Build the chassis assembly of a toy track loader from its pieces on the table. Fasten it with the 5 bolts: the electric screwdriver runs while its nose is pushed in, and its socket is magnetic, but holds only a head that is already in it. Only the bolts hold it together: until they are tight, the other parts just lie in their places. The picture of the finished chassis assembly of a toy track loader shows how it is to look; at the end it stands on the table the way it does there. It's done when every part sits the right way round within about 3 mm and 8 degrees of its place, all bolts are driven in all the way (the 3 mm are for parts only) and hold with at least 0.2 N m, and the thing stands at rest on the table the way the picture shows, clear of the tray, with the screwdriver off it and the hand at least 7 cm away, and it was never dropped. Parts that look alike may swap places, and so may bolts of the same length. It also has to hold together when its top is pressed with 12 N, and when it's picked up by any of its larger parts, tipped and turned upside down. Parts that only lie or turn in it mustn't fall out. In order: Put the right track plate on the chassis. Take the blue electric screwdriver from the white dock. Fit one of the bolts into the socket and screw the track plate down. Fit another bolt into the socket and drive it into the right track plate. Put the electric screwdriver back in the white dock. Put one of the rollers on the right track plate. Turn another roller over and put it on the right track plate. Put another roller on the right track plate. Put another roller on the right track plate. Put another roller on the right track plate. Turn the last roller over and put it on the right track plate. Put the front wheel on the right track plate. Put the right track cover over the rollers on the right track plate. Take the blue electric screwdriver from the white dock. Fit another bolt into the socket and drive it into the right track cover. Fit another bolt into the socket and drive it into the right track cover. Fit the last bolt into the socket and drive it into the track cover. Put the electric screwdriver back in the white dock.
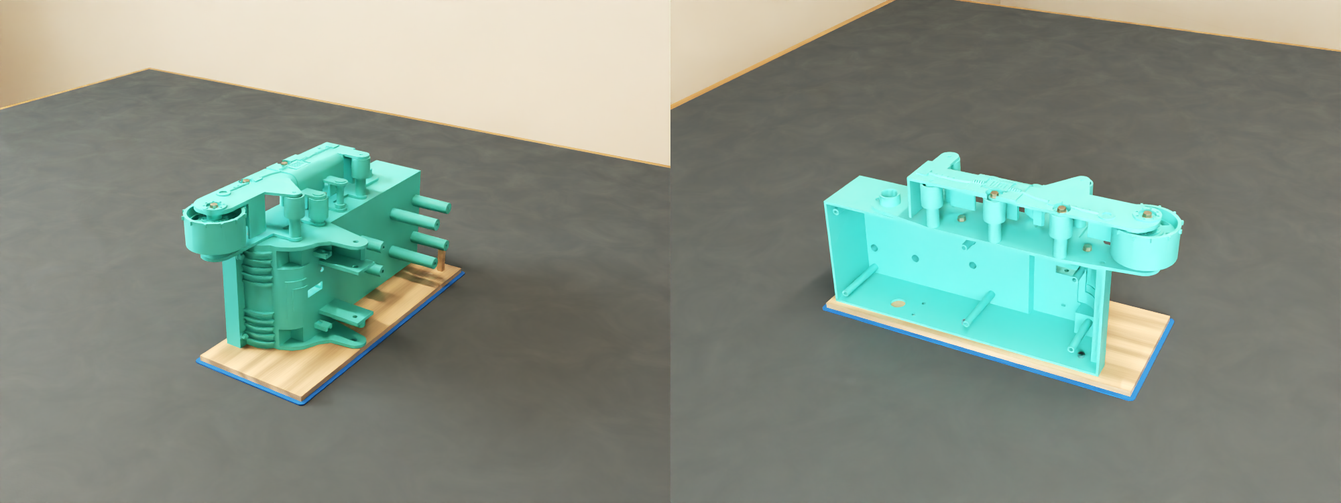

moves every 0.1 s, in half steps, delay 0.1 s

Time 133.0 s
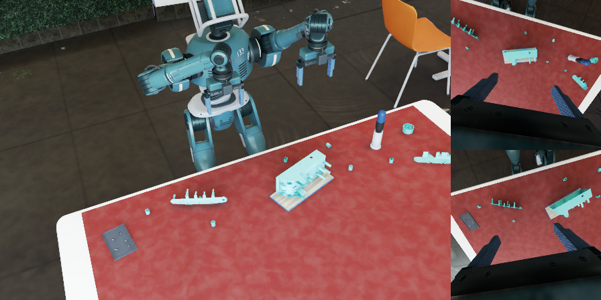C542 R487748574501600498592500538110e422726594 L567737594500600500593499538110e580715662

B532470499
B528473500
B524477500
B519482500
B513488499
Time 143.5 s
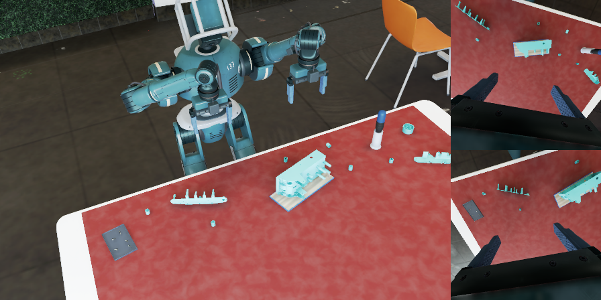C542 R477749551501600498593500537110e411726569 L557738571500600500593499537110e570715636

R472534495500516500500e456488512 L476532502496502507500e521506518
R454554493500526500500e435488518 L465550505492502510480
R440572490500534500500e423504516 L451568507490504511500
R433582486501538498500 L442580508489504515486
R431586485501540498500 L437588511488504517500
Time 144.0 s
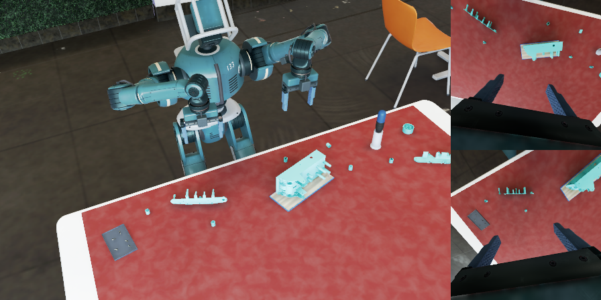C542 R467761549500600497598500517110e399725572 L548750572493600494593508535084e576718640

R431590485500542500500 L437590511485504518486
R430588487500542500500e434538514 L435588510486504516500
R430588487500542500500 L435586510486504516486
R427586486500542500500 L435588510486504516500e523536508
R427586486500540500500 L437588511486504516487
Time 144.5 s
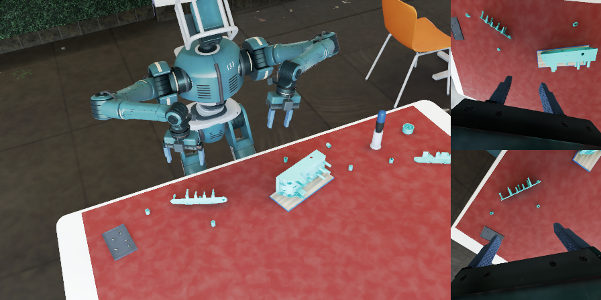C542 R448785545500600497598499479110e380736575 L531773574478596482592526529054e586729644

R429584486500540500500 L437586511486504516500
R429586486500542500500 L437588511486504516487
R430588487500542500500 L436588508486504516500e506538487
R431590485500540500500 L434588507486504516493
R430590487500540500500 L434586507484504516500
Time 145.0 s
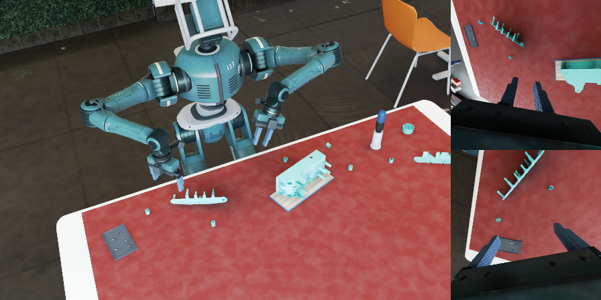C542 R429808541499600497583499444110e366748582 L514796576464589471588542522029e590739643

R429588486500542500500 L434586507484504516500
R432582488500540500500 L434586507485502514500
R439572488499536502500 L436586508487502514500
R450556492499528502500 L437586506484504516500
R468536494500518500500 L438584502484504516503
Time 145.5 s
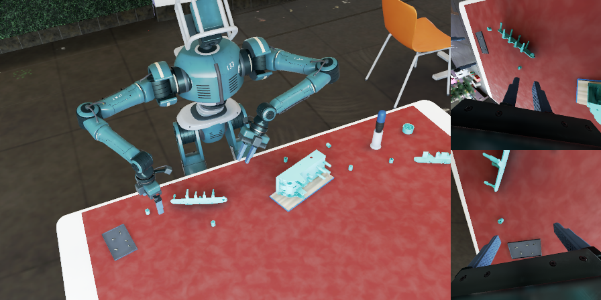C542 R411830537498600498559500419110e358756589 L496819578451578461582557512028e588752635

R484518497500510500500 L435582499485502514500
L435582497485502514500
L437580492485502514500
L441578487485502512503
R500500500 L446570484489500509497
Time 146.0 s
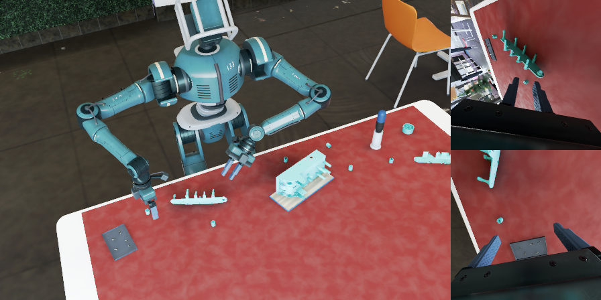C542 R408833537498600498553500415110e357758590 L477842577440564453573569500031e579786631

L457554483492500506500e460578506
Re500494500 L472536484
L486520487
L494508492
hold
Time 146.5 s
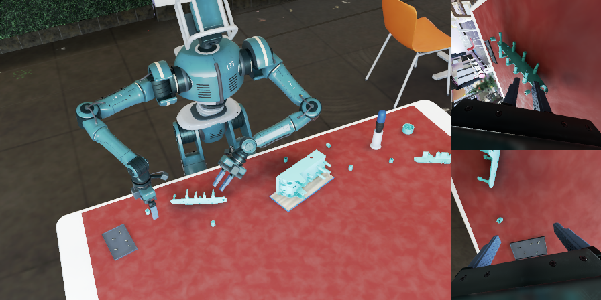C542 R408833537498600498553500415110e357757590 L470851574438561451571571498026e572796631

hold
hold
L500500500
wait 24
L498502499
L494504498
L489508496
L485510493
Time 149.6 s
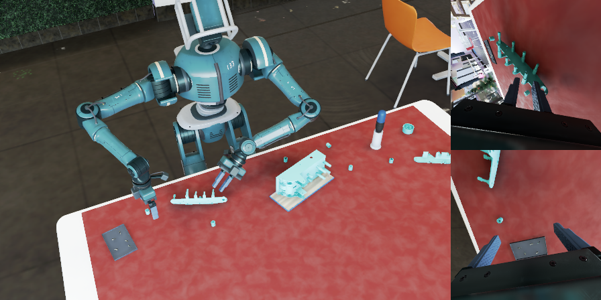C542 R408833537498600498553500415110e357757590 L469852574438561451571570498026e570797630

L484512492e483526501
L484514490
L486514491
L489510490e485516501
L492508493
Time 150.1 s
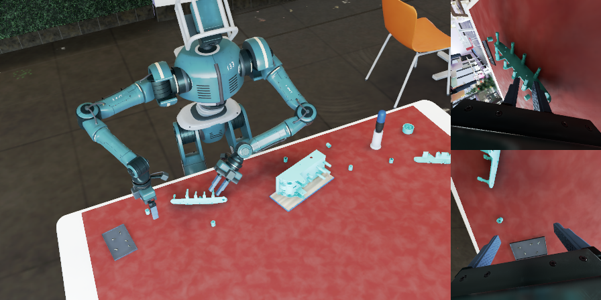C542 R408833537498600498553500415110e357758590 L465855572438561451571570498026e567801630

L495506496
L499502497
hold
L500500500500500500474
hold
hold
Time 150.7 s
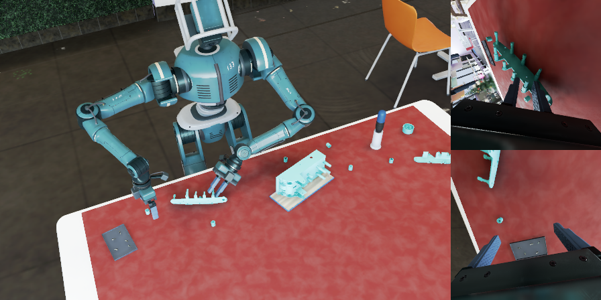C542 R408833537498600498553500415110e357758590 L464856571438561451571570498026e565803630

hold
L500500500
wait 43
L500498500
L500492500
L506480502501498503500
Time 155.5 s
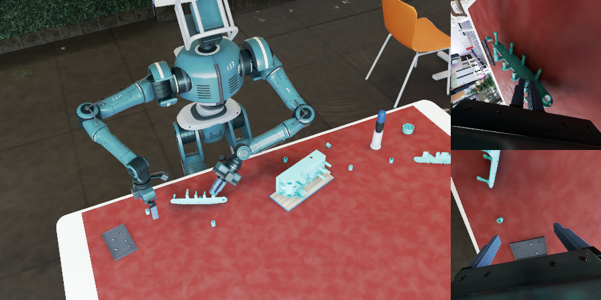C542 R408833537498600498553500415110e357758590 L464856571438561451571570498009e565803630

L516468503506496506500
L532458506513496511500
L552452509524494517500
L570452513531490521500
L577458515535490522500
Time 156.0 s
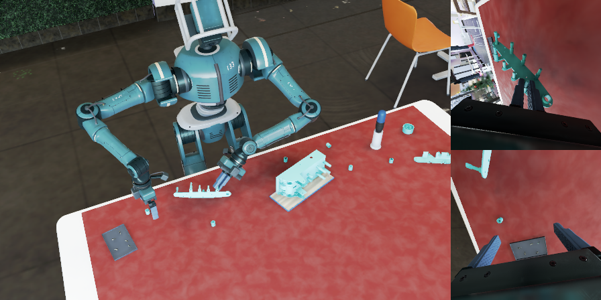C542 R408833537498600498553500415110e357758590 L470847572435561455566575508009e573796631

L578464518535490520500e558392511
L571470514532490517500
L563476508527490515500e534440524
L557478507525492513500
L568478512529492514500
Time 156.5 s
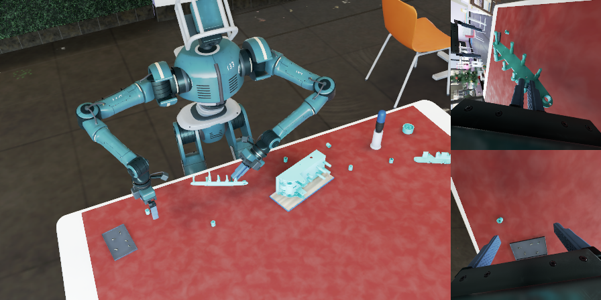C542 R408833537498600498553500415110e357758590 L489838576428561466550579535009e586773635

L585474518537490517500
L600474523542488518500
L604474523546488520500
L602478522547488518500
L604480523547488516500
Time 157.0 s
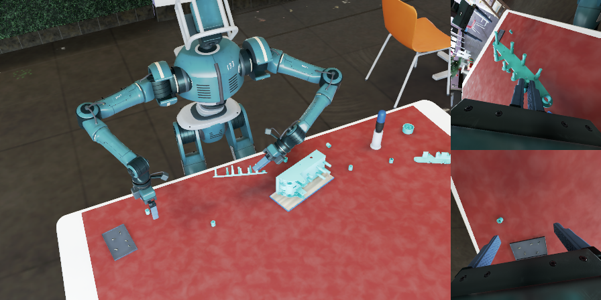C542 R408833537498600498553500415110e357757590 L515830582421559481532566568009e597775656

L606484523548488514500
L606486523549490512500
L606490523549490510500e506484508
L604496523550490508500
L600504521551490507500
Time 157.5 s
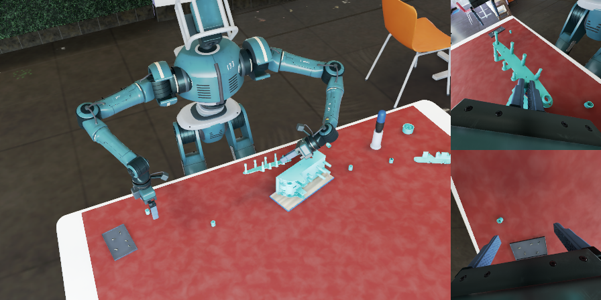C542 R408833537498600498553500415110e357758590 L540826588416554495519538591009e599772661

L595512519547492503500
L577520515540494501500
L556526510529496501500
L532526506519498500500
L514522503
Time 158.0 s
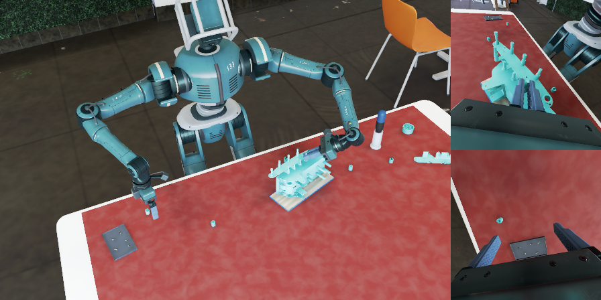C542 R408833537498600498553500415110e357758590 L562829593414550508511503599009e597773657

L504516499
L501510498
L500506500
hold
L500502500
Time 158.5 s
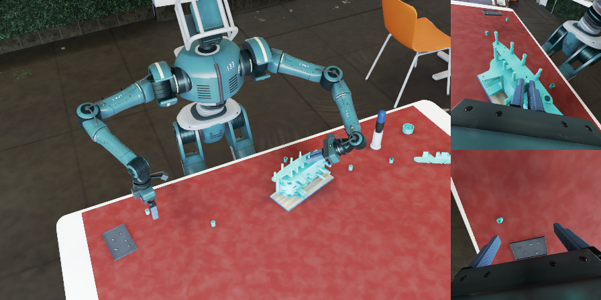C542 R408833537498600498553500415110e357758590 L563832593414550510511499599009e596775655

L498502499
hold
hold
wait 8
L500500500502500501500
hold
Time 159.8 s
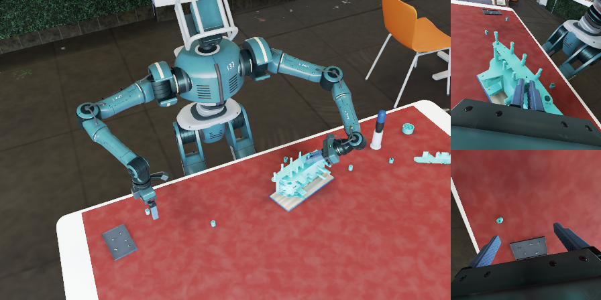C542 R408833537498600498553500415110e357758590 L563833593414550510511499599009e596775654

hold
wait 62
L501502498
L501506496
L501506496
L501506498
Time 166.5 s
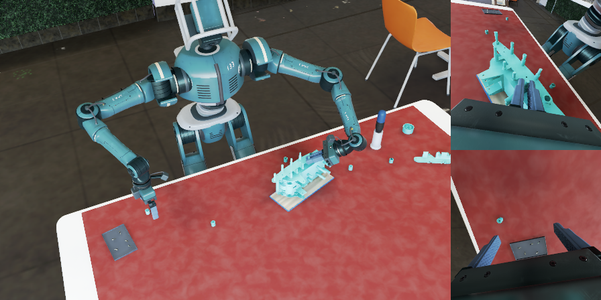C542 R408833537498600498553500415110e357758590 L563834593414550510511498599009e596776654

L501506498497500501500
L501506498
hold
L501502503
L499502502
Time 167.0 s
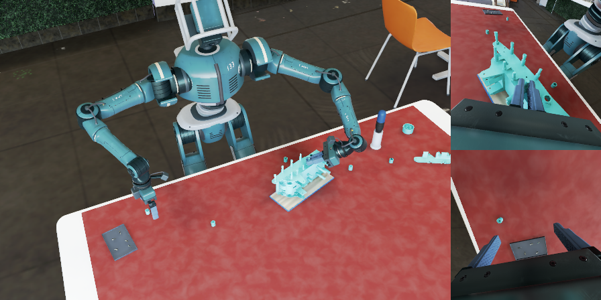C542 R408833537498600498553500415110e357758590 L564835592414549510511500599009e595777653

hold
L498504499
L500506500
hold
hold
